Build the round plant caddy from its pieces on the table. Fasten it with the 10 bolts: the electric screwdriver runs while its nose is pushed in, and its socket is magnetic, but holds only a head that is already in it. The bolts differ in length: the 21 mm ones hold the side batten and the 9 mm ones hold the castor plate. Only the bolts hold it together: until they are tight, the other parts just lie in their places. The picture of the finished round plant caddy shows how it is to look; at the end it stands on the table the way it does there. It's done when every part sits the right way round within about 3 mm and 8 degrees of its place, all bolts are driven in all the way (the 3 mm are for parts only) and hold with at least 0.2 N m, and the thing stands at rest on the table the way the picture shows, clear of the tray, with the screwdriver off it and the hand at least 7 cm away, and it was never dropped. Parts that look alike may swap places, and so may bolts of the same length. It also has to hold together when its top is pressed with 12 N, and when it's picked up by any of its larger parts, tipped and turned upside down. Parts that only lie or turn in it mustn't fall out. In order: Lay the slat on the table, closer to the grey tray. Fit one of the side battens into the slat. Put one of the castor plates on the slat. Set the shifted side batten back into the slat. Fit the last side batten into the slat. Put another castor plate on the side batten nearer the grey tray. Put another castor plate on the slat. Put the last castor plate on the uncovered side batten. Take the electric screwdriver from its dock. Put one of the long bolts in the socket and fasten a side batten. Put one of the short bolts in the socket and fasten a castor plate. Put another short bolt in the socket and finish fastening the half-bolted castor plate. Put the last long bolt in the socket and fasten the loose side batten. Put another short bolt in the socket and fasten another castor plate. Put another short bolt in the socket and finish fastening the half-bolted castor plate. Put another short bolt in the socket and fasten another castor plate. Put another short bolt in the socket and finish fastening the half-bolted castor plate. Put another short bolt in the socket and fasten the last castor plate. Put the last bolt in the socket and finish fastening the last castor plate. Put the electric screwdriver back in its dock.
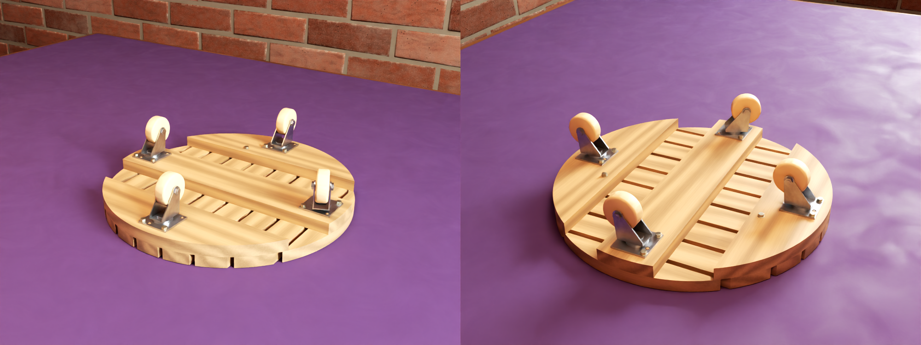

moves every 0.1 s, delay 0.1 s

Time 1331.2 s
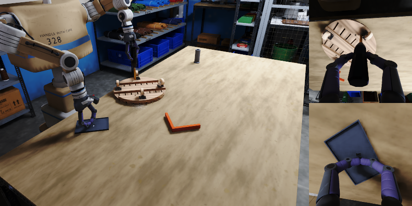C531 R426649452517598494466500406000t500494630i500506631e373546438 L468607563519597482554505584026t500520644i500478646e464520623

Rt500505497i500491495
Rt500502498i500495497
Ri500496497
hold
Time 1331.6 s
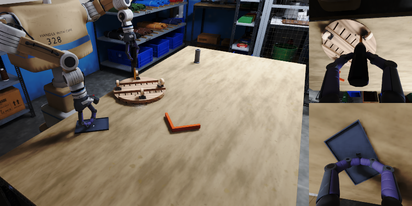C531 R426649452517598494466500406000t500493630i500505631e373546438 L468607563519597482554505584026t500520644i500478646e464520623

hold
hold
hold
hold
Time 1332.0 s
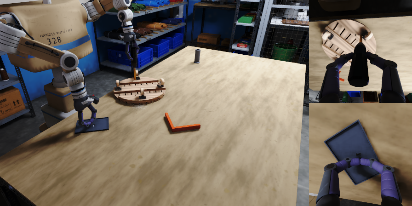C531 R426649452517598494466500406000t500493629i500505630e373546438 L468607563519597482554505584026t500520644i500478646e464520623

Rt500502499
hold
Ri500496498
hold
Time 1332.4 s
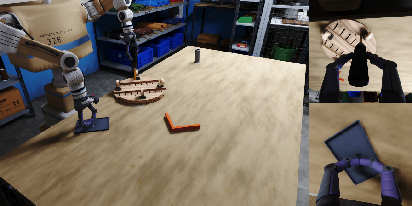C531 R426649452517598494466500406000t500493629i500505630e373546438 L468607563519597482554505584026t500520644i500478646e464520623

hold
Rt500503499
hold
hold
